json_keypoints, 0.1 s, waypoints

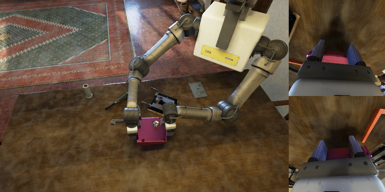R 639 -237 110, 2 -3 -100, -77 -64 0, 64. L 503 -73 104, -3 4 -100, 76 65 0, 64. Base. Camera 1051 126 1095, -53 -35 -77, -54 84 -1
{"right": {"points": [636.7, -233.5, 229.7, 671.4, -210.0, 109.7, 607.4, -263.9, 109.9]}, "left": {"points": [506.9, -78.5, 224.0, 534.8, -46.0, 104.3, 470.6, -100.3, 104.1]}, "base": [0.0, 0.0, 0.000]}

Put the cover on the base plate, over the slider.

{"right": {"points": [633.0, -224.3, 229.3, 666.0, -198.7, 109.3, 603.5, -254.4, 109.5]}, "left": {"points": [509.5, -82.2, 230.3, 539.7, -52.7, 110.4, 475.9, -107.4, 110.3]}, "base": [-2.0, -1.1, 0.001]}
